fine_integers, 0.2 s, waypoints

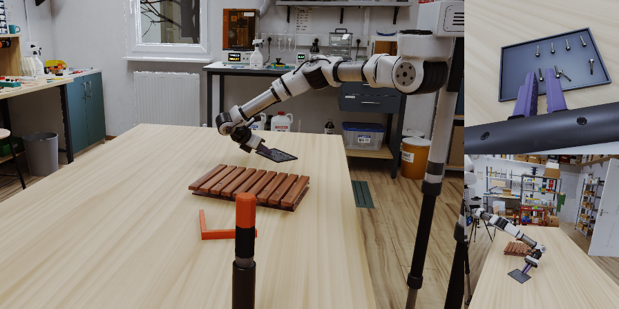R 654 -395 23, -63 -53 -57, -65 76 0, 12. Base. Camera 547 1205 494, 14 -95 -29, -99 -15 1
65351,-39485,2266,7624,-20639,3995,1208,0,0,0

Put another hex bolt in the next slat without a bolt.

64923,-40047,1866,7619,-20637,3998,1208,-1,9,1
